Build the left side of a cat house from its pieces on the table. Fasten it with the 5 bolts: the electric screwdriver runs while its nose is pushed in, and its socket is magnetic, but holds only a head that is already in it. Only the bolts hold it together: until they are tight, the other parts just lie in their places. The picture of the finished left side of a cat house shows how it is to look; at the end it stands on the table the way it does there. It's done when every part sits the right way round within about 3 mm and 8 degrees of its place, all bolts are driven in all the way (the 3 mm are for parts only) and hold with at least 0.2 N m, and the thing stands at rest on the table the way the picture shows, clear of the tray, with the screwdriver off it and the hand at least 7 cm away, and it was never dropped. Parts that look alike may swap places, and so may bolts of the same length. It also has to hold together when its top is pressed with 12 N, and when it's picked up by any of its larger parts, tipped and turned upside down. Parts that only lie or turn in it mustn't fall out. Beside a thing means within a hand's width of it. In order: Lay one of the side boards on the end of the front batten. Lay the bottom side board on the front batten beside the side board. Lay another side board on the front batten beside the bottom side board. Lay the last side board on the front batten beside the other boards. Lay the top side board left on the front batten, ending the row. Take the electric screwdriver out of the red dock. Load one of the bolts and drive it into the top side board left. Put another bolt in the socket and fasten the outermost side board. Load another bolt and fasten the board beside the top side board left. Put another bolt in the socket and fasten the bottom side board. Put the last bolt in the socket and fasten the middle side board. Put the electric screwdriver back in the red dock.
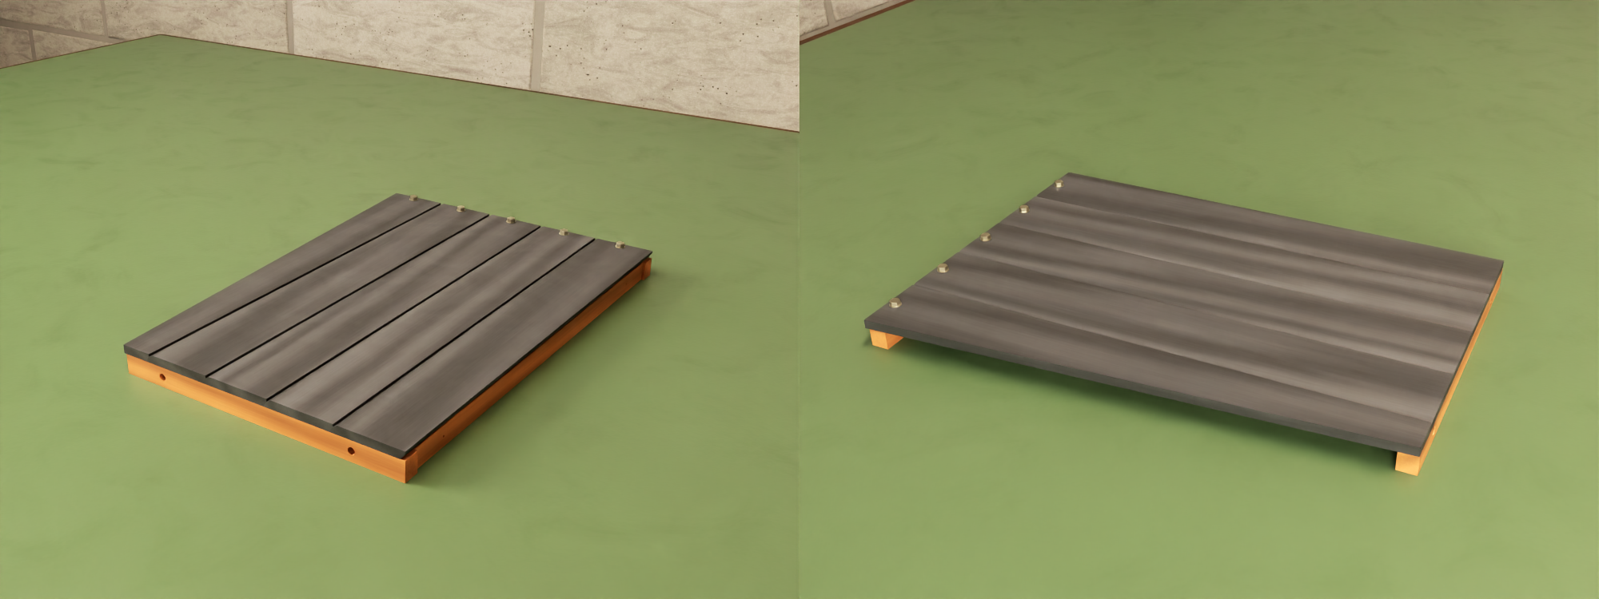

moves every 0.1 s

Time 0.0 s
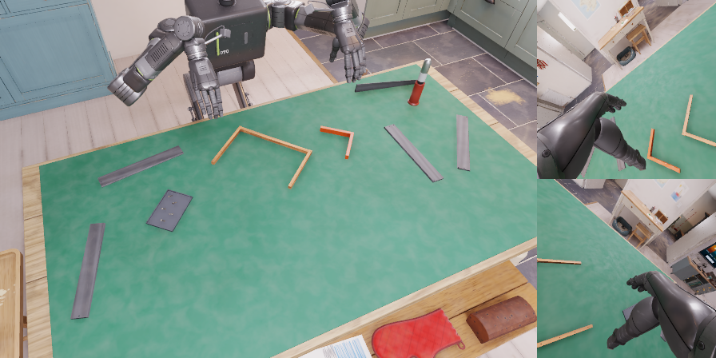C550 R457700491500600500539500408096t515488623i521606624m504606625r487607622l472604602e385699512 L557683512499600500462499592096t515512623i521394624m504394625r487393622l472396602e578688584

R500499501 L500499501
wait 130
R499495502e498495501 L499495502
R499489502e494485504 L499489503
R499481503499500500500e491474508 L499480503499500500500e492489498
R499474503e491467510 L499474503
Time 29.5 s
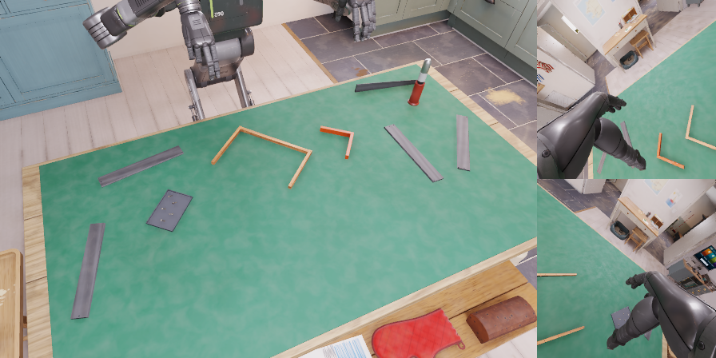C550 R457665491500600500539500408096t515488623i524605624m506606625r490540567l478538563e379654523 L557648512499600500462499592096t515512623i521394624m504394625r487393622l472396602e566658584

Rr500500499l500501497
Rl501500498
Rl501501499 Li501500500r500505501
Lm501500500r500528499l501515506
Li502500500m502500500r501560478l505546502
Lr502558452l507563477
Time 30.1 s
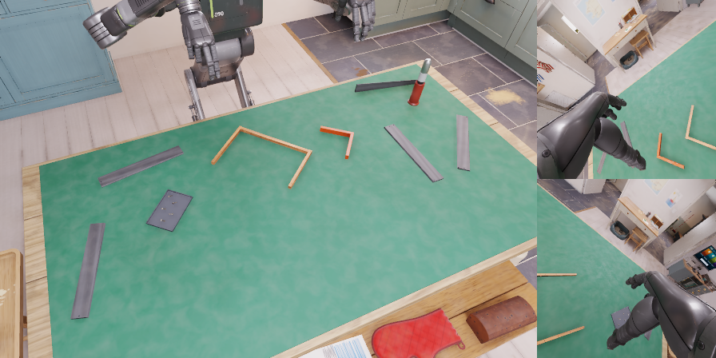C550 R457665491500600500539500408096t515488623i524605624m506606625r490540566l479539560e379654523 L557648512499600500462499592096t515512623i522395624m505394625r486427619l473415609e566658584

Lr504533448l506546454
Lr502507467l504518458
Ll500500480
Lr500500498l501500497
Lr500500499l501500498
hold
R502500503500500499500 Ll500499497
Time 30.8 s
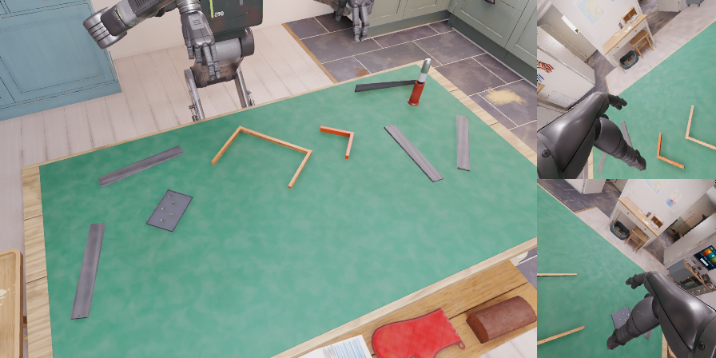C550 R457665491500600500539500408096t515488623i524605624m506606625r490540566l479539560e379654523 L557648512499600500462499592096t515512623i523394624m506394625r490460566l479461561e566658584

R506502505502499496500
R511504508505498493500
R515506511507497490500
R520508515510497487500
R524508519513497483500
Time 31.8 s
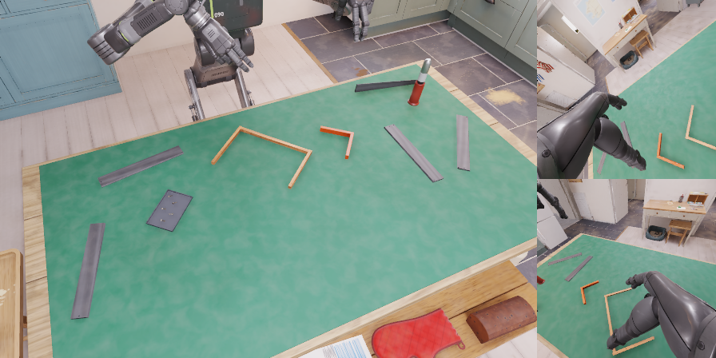C550 R480667510548576543550517415096t515488623i524605624m506606625r490540566l479539560e378668523 L557648512499600500462499592096t515512623i523394624m506394625r490460566l479461560e566658584

R522478532536501469500
R516470527542502468500
R508463520546503468500e491531509
R500457509550504468500
R491454497555505468500
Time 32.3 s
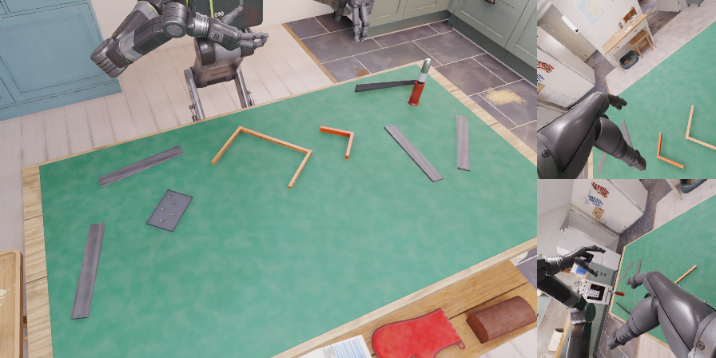C550 R489648523573497568563542434096t515488623i524605624m506606625r490540566l479539560e373683527 L557648512499600500462499592096t515512623i523394624m506394625r490460566l479461560e566658584

R481456483558505469500e489532516
R472462468561505469500
R463473454562505470500
R456487443564505470500
R449503435566506469500
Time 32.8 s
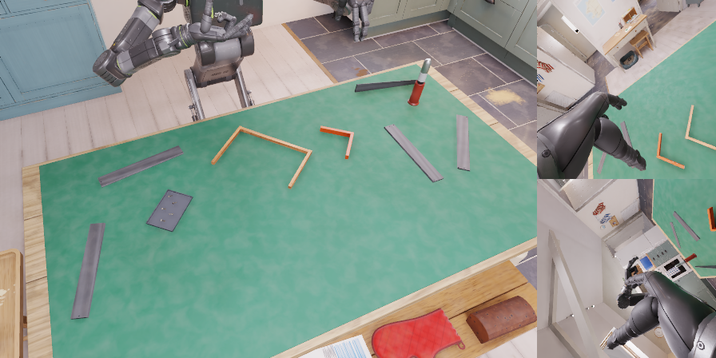C550 R472628502551414509585548479096t515488623i524605624m506606625r490540566l479539560e367698536 L557648512499600500462499592096t515512623i523394624m506394625r490460566l479461560e566658584

R445522432566506469500
R442541434565507469500
R441559439565508469500e484520529
R441574449563510470500
R444586463561511471500e485516529
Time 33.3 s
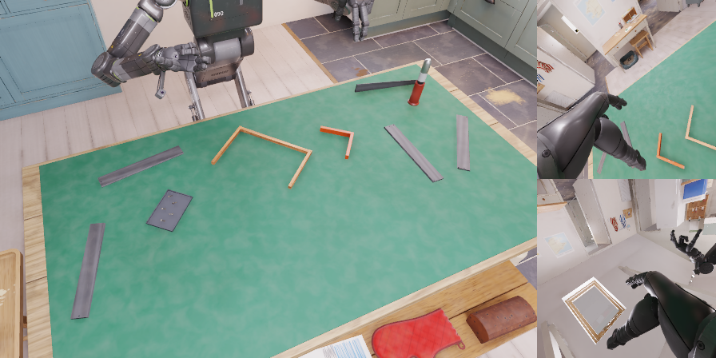C550 R441652466502446416600504500096t515488623i524605624m506606625r490540566l479539560e358708550 L557648512499600500462499592096t515512623i523394624m506394625r490460566l479461560e566658584

R446595478560513472500
R450599495559515474500e485511529
R451596507556517476500
R453586514550518477500e490508525
R455574516545518478500e493508522
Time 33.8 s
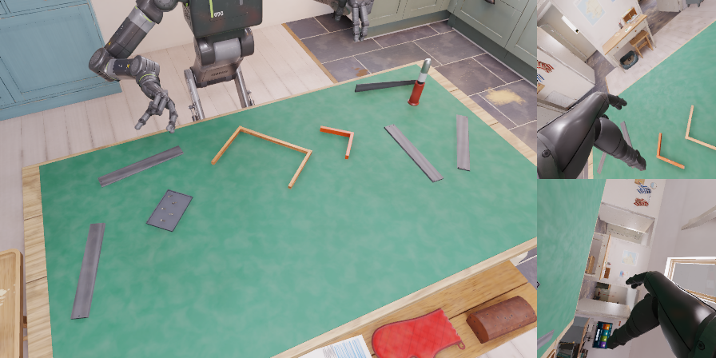C550 R414704463475543413589475462096t515488623i524605624m506606625r490540566l479539560e351713565 L557648512499600500462499592096t515512623i523394624m506394625r490460566l479461560e566658584

R459562517539517479500
R464551519535515481500e496505517
R470543523531513482500
R475535525528512484500
R479529525525511486500e497504513
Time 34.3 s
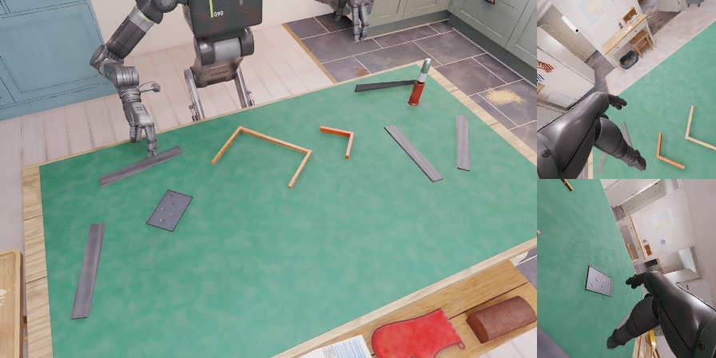C550 R397732475483590459568481429096t515488623i524605624m506606625r490540566l479539560e348715574 L557648512499600500462499592096t515512623i523394624m506394625r490460566l479461560e566658584

R483522524522510487500
R486517522518508488500
R489512519515506490500
R492509516512505492500
R494506513510504494500
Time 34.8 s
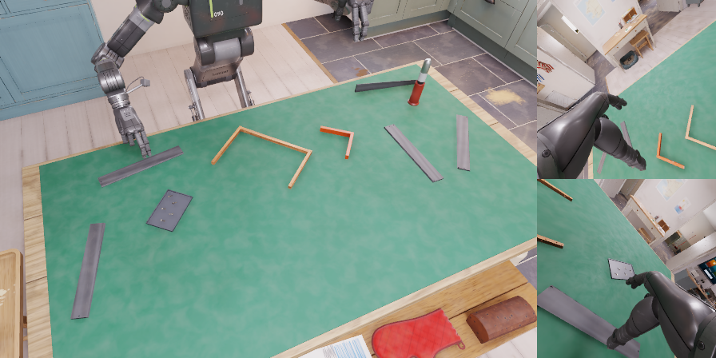C550 R391742487499599490555492417096t515488623i524605624m506606625r490540566l479539560e347717579 L557648512499600500462499592096t515512623i523394624m506394625r490460566l479461560e566658584

R496503509507503496500
R498501505
hold
R501498501
R501498501
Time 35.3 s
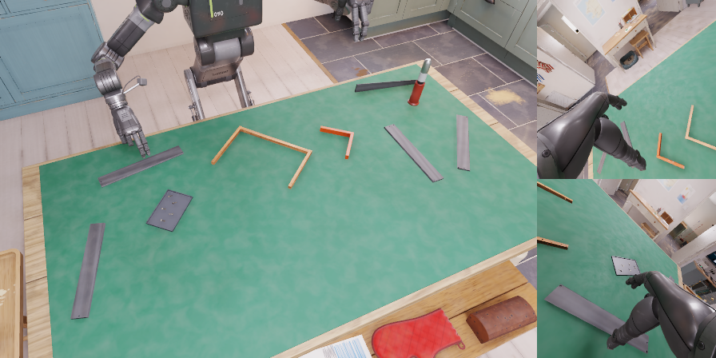C550 R390743490502600496552495415096t515488623i524605624m506606625r490540566l479539560e347717580 L557648512499600500462499592096t515512623i523394624m506394625r490460566l479461560e566658584

hold
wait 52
R501500501t500501500i500497501m500499500
R501503501t500507502i499494502m500496501r500500499l500500499
R501508502t500516504i499490503m500492501r500500497l500500497
R501513502t500529504i499483502m500484500
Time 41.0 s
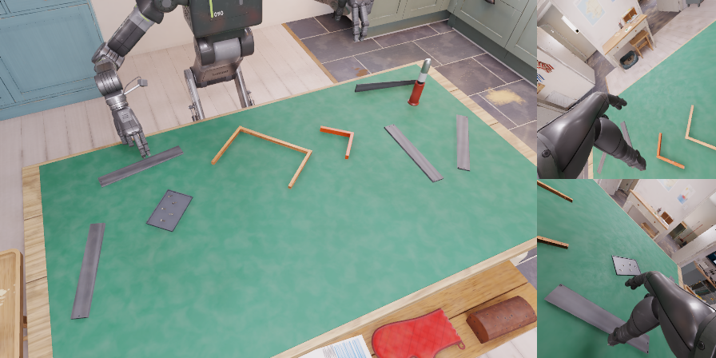C550 R390745490502600496552495415091t515495625i523600626m506602626r490540565l479539559e347717581 L557648512499600500462499592096t515512623i523394624m506394625r490460566l479461560e566658584

R501518501t501526503r500500497l501500497
R501521500t501526500i500486500m500487499r500500497l501500498
R501522500t501512498i500493499r500500497l501501498
R501521501t501513496i500491498m500492499r500500497l500500498
R501519501t499492497i501495498m500491500r500500502l500500502
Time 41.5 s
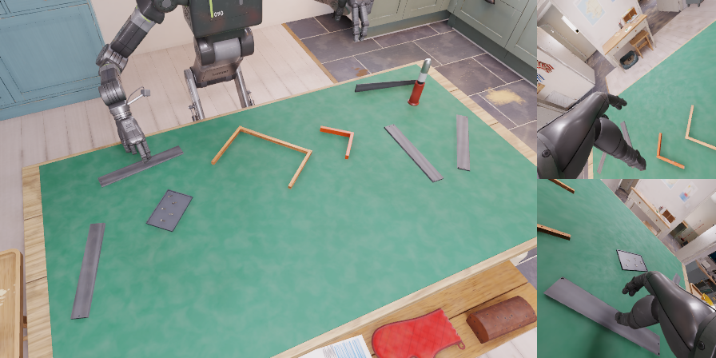C550 R390755490502600496552495415038t516528626i523579627m506584625r490540561l479540555e350720583 L557648512499600500462499592096t515512623i523394624m506394625r490460566l479461560e566658584

R501518502r500500504
R500517501
R500516501r500500502l500500502
R500513501r500500502
R501508501l500500502
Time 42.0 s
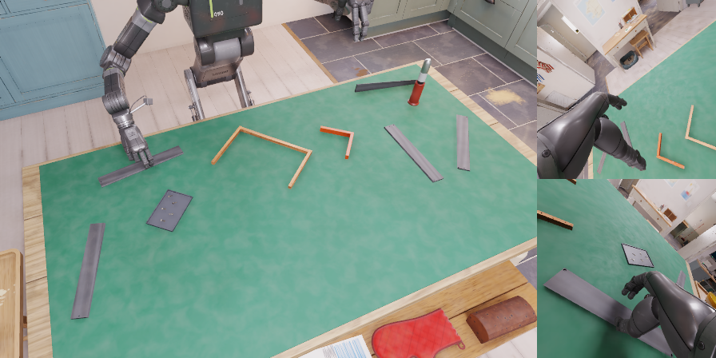C550 R390764490502600496552495415043t515518624i524576625m506576625r490540565l479540558e352723585 L557648512499600500462499592096t515512623i523394624m506394625r490460566l479461560e566658584

R501505501
Rl500499501
hold
hold
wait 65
R500500501
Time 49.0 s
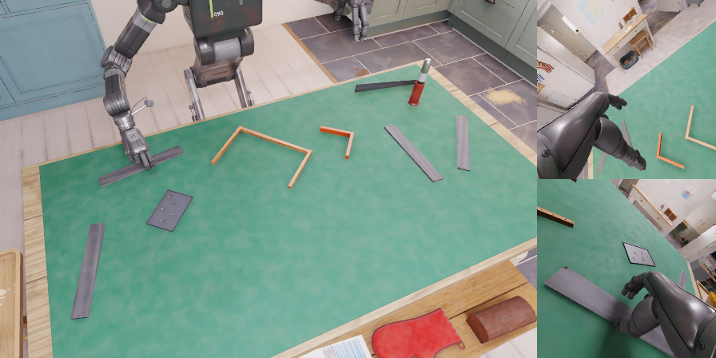C550 R390766490502600496552495415043t515518624i524576625m506576625r490540566l478539560e352723585 L557648512499600500462499592096t515512623i523394624m506394625r490460566l479461560e566658584

R500501501
R500503501501500500500
R500503501
hold
R500501501
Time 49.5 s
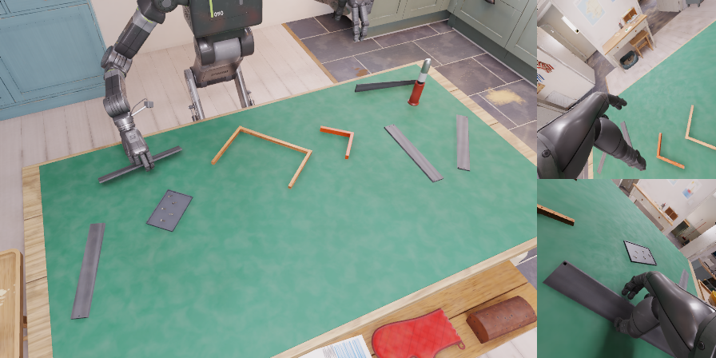C550 R390767490502600497552496415044t515517624i524576625m506576625r490540566l478539560e352723585 L557648512499600500462500592096t515512623i523394624m506394625r490460566l479461560e566658584

R500501502
R500501502
R500501502t500501501
R500501501
R500502501
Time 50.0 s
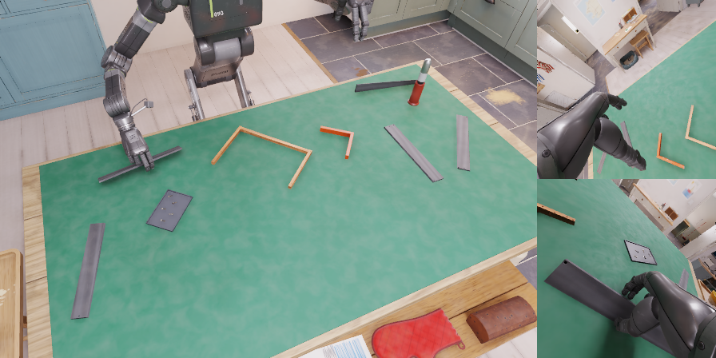C550 R390768490502600497552496415043t515518625i524576625m506576625r490540566l478539560e352723586 L557648512499600500462500592096t515512623i523394624m506394625r490460566l479461560e566658584

hold
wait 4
Rt501500500e490490499
hold
hold
hold
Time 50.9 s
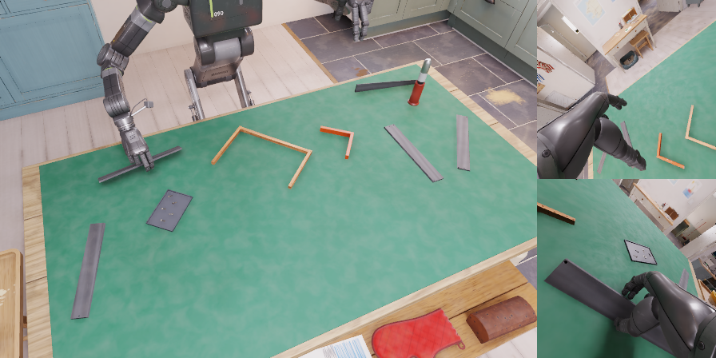C550 R390768490502600497552496415043t515518625i524576625m506576625r490540566l478539560e349721585 L557648512499600500462500592096t515512623i523394624m506394625r490460566l479461560e566658584

hold
Rt500500499
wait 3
Rt500500501
R501502501
hold
hold
R500502500
hold
Rt501500500
hold
hold
Rt501500501
hold
hold
R501503501t500504500i500496500m501496500
